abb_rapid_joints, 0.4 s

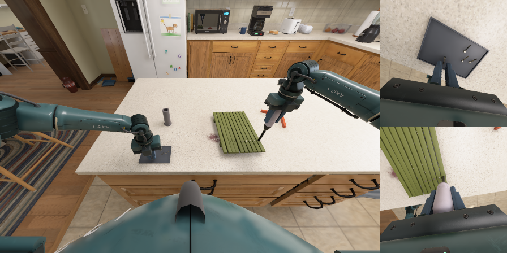R joints 79 54 -74 82 -97 95 24, 521 -353 181, 1 1 -100, 3 -100 -1, 33. L joints 90 39 -120 102 -97 61 79, 430 180 30, 0 0 -100, 23 -97 0, 10. Torso joints 379. Base. Head 0 45. Camera 110 1 549, 71 0 -71, 0 -100 0
T_ROB_R: MoveAbsJ [78.7,54.4,-73.9,82.0,-97.3,95.3,24.3], vmax, fine, tool0;
T_ROB_R: g_MoveTo 33.2;
T_ROB_L: MoveAbsJ [90.4,38.6,-120.0,102.4,-96.8,61.0,78.9], vmax, fine, tool0;
T_ROB_L: g_MoveTo 10.0;
Set_torso [378.7];
Set_base [0.0,0.0,0.0];
Set_head [0.1,44.9];

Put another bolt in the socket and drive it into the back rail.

T_ROB_R: MoveAbsJ [78.1,54.4,-74.1,81.9,-97.4,94.6,24.2], vmax, fine, tool0;
T_ROB_R: g_MoveTo 0.3;
T_ROB_L: MoveAbsJ [88.5,37.6,-120.4,100.7,-98.0,59.8,77.4], vmax, fine, tool0;
Set_base [0.1,0.1,0.0];
Set_head [-0.1,44.9];
